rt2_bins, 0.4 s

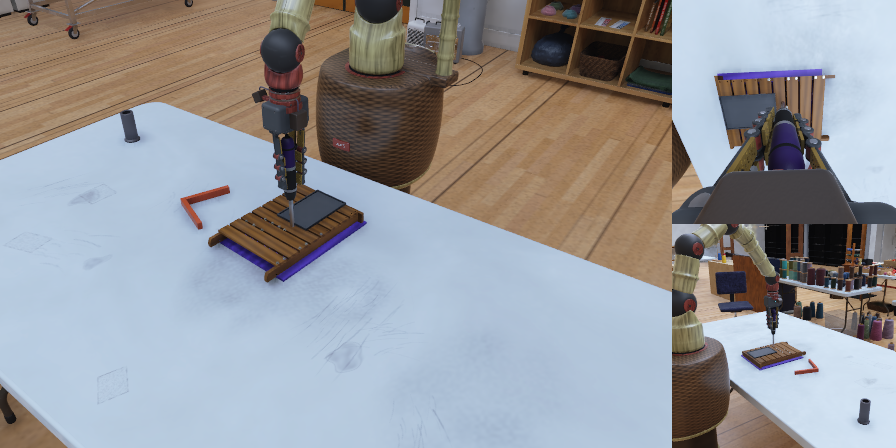R 602 153 183, 2 2 -100, 100 -7 2, 29. Base. Camera 1416 891 828, -65 -49 -58, -60 80 0

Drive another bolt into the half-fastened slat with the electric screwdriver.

0 133 117 125 128 128 128 255 128 128 128
